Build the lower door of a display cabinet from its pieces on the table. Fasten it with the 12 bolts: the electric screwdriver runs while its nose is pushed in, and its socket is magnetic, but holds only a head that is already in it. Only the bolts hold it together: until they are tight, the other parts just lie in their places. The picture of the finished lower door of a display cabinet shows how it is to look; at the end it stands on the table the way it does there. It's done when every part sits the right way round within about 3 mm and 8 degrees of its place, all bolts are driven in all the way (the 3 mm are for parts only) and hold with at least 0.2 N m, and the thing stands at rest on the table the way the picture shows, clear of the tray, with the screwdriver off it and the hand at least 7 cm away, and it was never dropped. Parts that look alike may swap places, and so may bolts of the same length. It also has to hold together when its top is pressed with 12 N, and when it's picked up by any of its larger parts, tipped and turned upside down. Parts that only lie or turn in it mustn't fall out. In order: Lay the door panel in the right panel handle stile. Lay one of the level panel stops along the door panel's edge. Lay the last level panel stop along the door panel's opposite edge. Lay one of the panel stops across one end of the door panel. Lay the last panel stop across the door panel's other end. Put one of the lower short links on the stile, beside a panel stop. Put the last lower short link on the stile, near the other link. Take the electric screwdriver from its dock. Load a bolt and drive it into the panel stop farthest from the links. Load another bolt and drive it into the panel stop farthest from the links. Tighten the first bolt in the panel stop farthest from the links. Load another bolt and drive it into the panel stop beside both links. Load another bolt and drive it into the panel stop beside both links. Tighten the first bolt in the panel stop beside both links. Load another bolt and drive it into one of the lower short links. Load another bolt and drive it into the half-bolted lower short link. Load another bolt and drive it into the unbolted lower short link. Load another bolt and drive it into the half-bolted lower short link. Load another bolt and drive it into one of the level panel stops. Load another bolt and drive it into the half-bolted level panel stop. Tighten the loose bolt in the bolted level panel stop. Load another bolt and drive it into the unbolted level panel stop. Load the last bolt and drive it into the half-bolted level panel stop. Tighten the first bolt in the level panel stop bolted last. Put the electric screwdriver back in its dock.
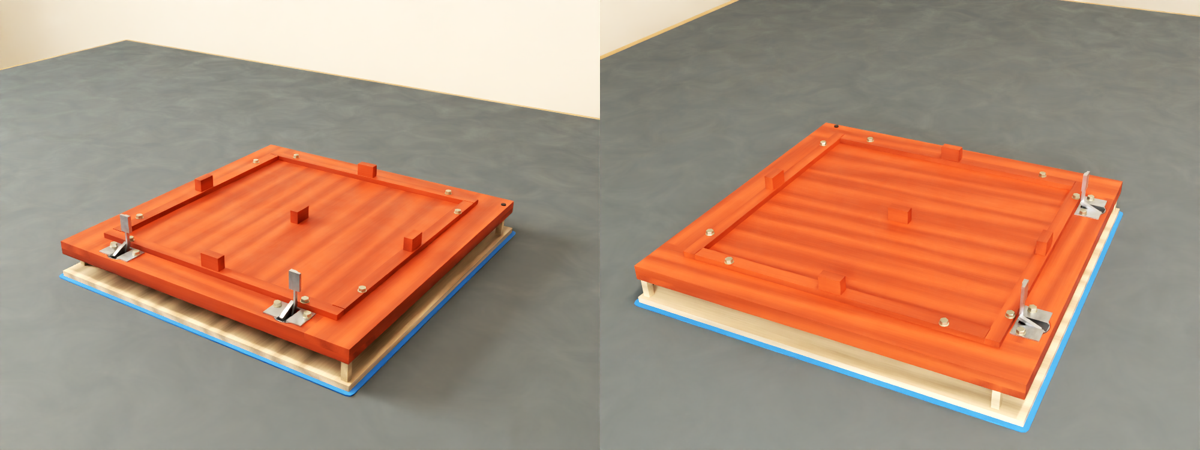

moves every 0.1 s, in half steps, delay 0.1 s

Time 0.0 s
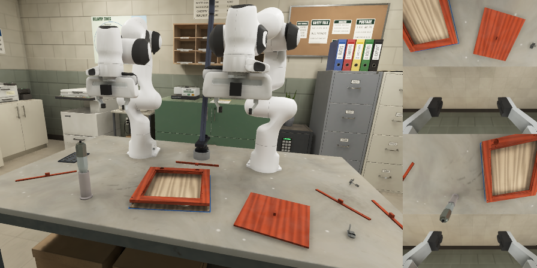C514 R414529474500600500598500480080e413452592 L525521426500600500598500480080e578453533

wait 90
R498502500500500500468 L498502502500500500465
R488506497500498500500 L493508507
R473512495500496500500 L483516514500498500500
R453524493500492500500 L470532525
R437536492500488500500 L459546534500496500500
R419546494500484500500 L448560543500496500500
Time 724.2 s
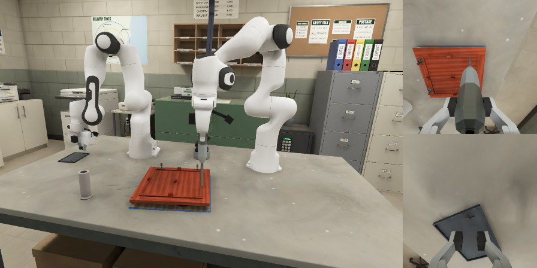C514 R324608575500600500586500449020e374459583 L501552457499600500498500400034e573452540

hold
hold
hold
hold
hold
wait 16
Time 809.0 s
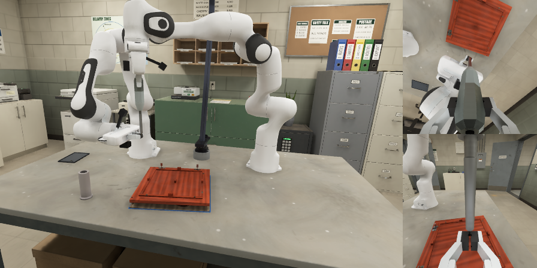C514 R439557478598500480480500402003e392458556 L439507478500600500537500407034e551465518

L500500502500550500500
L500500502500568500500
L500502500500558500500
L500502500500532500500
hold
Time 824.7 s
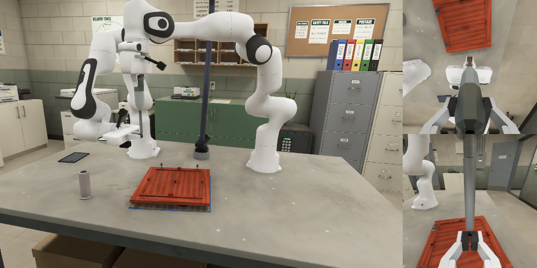C514 R439557478598500480480500402003e391458556 L438507478500600500479500402034e551466517

L500498500500516500500
L500498498500446502500
L500500498500404500500
L500500498500394500500
L500500498500402500500
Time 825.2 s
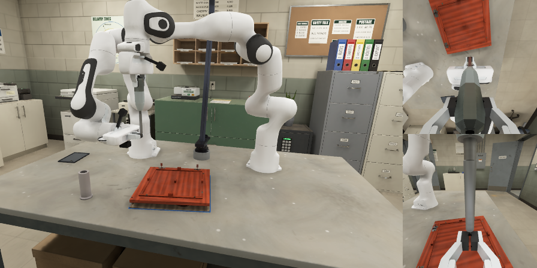C514 R439557478598500480480500402003e391458556 L439507478500600500489500401034e551465517

L502500498500418500500
L500500500500476500500
L500500502498538500500
L500500502500566500500e505504487
L500500500500564500500
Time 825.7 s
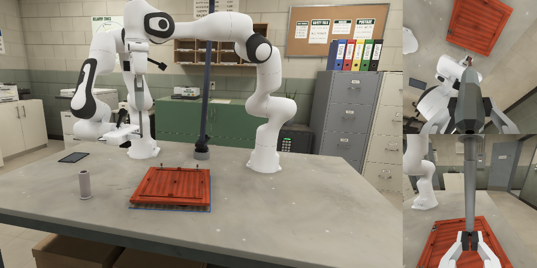C514 R439557478598500480480500402003e391458556 L439507478500600500529500404034e551465519

L500500500500540500500
L500500500500514500500
L500500500500502500500
hold
hold
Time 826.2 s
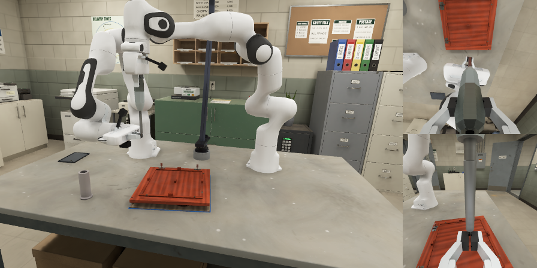C514 R439557478598500480480500402003e391458556 L439507478500600500497500400034e551465517

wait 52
R500498500500500500514
R500500500500500500507
hold
hold
hold
R496500502
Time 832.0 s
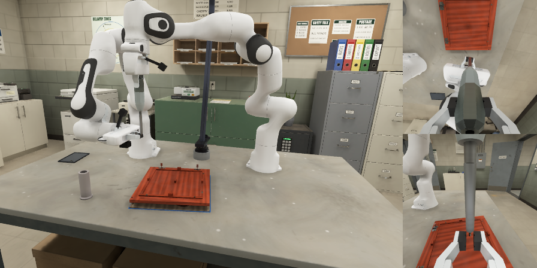C514 R439557478598500480480500402010e391458556 L439508478500600500498500400034e551465517

R490502503
R476508504498500502500 L500496500
R460514506495500509511 L500494500
R439520508488498517500 L500494504
R421526510482496524500 L501496512
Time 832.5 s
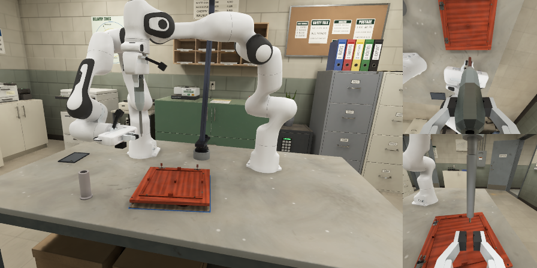C514 R433559479598504480480496402010e390458557 L439507478500600500498500400034e551465517

R407532513479496532500 L505506526
R401534516474494539500 L508522537
R398534520472492543500 L509542547
R398538526474490543500 L511562551
R399538532474486543500 L511574551
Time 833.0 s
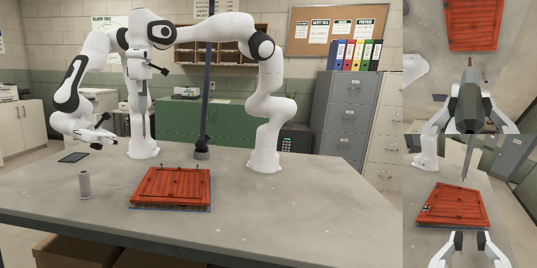C514 R408567483593530482491470405020e389457560 L440514487500600500498500400034e555462521

R399538538474484543500 L511580547
R402538542476482543500 L511584545
R404538546478482542500 L510586541
R406538548478480542500 L510584535
R406538550480476542500 L507578527
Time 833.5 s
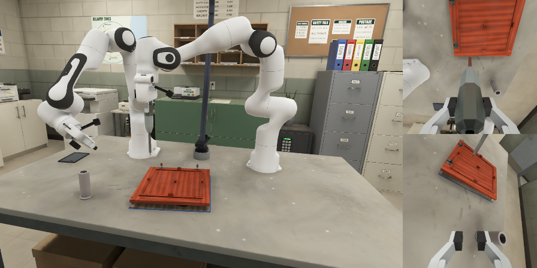C514 R381577494579559484520450416020e389456564 L443537499500600500498500400034e557460526

R409538553482474542500 L504566518
R409538557484474542500 L503550510
R414540561486472540500 L502532504
R414540563488470539500 L500518502
R418542566488470541500 L500508502
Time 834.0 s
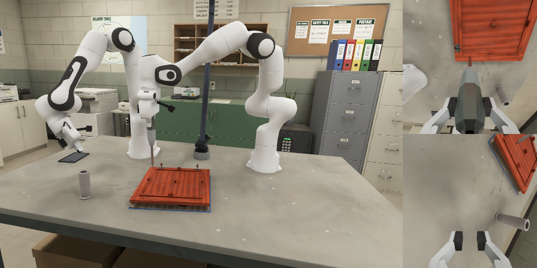C514 R357587509557581489557451434020e388456567 L444551502500600500498500400034e555461523

R421540570490468541500
R423542574494468539500
R425544576496466539500
R432544579498466538500e467508515
R434544583500464538500
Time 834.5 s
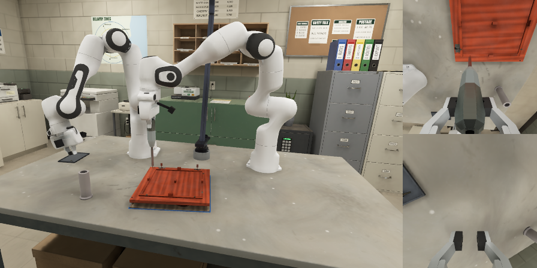C514 R336598528528596495587472460020e383457569 L444552502500600500498500400034e555461523

R441540578500466536500
R453536571501470532500
R467526556502478524500
R482520538502486516500
R490510519501492510500
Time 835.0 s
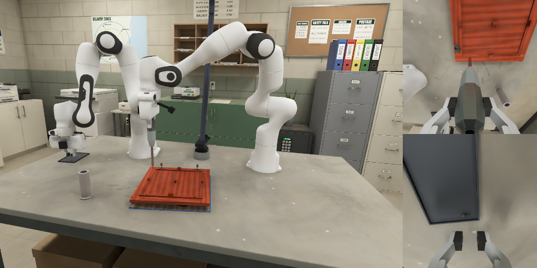C514 R324607546503600500599497485020e374460573 L444552502500600500498500400034e555461523

hold
hold
R500500500
hold
hold
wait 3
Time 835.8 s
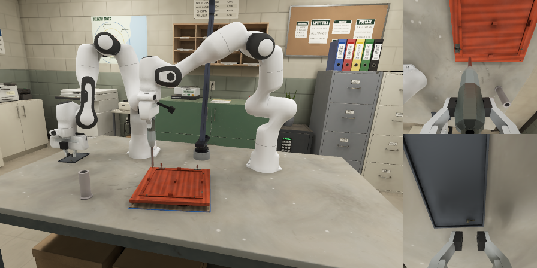C514 R323608548500600500599500487020e372461572 L444552502500600500498500400034e555461523

hold
hold
hold
hold
hold
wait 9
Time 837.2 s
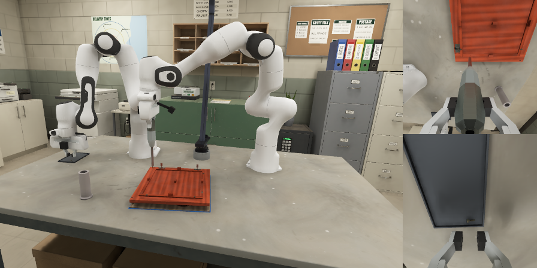C514 R323608548500600500599500487020e372461572 L444552502500600500498500400034e555461523

hold
hold
hold
hold
hold
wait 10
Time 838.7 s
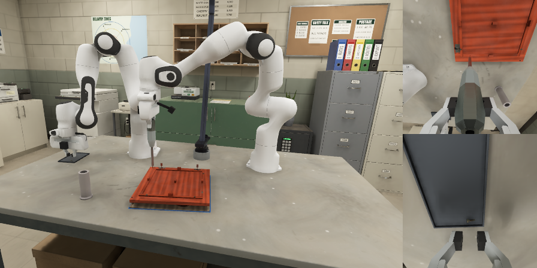C514 R323608548500600500599500487020e372461572 L444552502500600500498500400034e555461523

hold
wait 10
L500500500
L500504500
L500510500
L500514498
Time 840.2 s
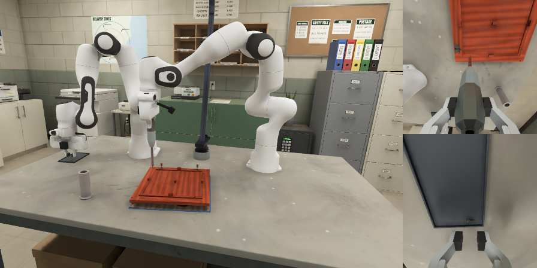C514 R323608548500600500599500487020e372461572 L444552502500600500498500400034e555461523

L502516498
L502514500
L500510500
L500506500
L500504500
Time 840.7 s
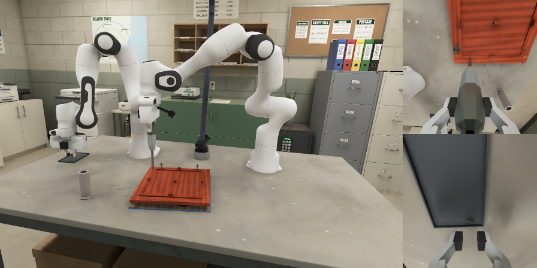C514 R323608548500600500599500487020e372461572 L444557502500600500497500400034e554462521

L500502500
L500502500
hold
hold
hold
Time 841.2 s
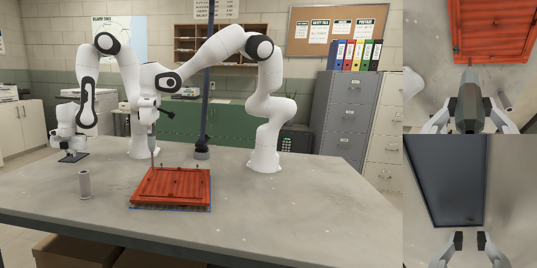C514 R323608548500600500599500487020e372461572 L444558502500600500498500400034e553463521

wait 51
L500500500
L500504500
L500506500
L500506500
L500510500
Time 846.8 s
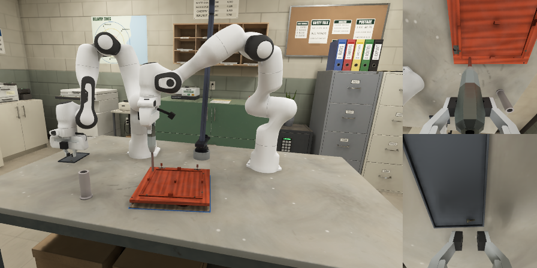C514 R323608548500600500599500487020e372461572 L444558502500600500498500400034e553463521

hold
hold
L502506500
hold
hold
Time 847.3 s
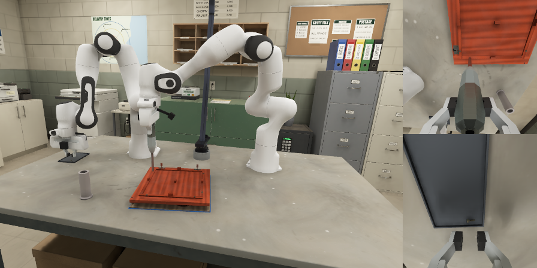C514 R323608548500600500599500487020e372461572 L444559502500600500497500400034e553463521

hold
hold
hold
hold
hold
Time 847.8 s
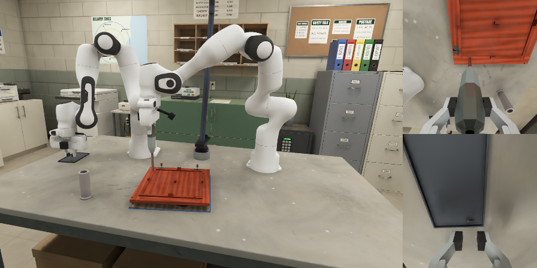C514 R323608548500600500599500487020e372461572 L444559502500600500498500400034e553463521

hold
hold
hold
hold
hold
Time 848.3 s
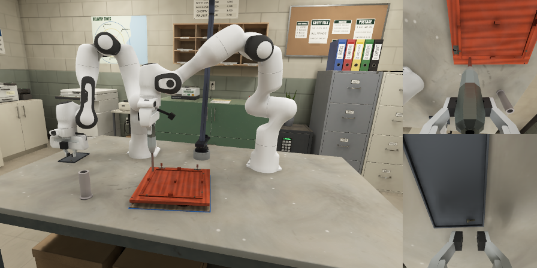C514 R323608548500600500599500487020e372461572 L444559502500600500498500400034e553463521

hold
hold
hold
hold
hold
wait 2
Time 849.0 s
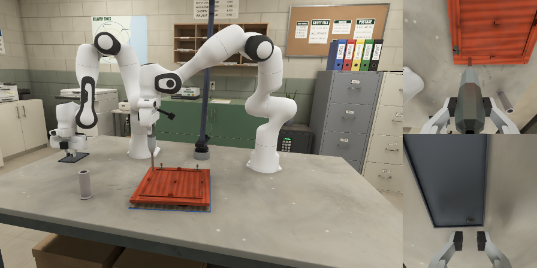C514 R323608548500600500599500487020e372461572 L444559502500600500497500400034e553463521

hold
hold
hold
hold
hold
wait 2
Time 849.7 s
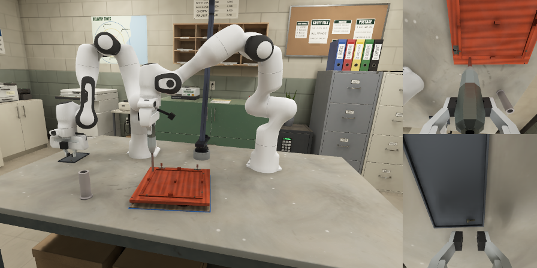C514 R323608548500600500599500487020e372461572 L444559502500600500497500400034e553463521

hold
hold
hold
hold
hold
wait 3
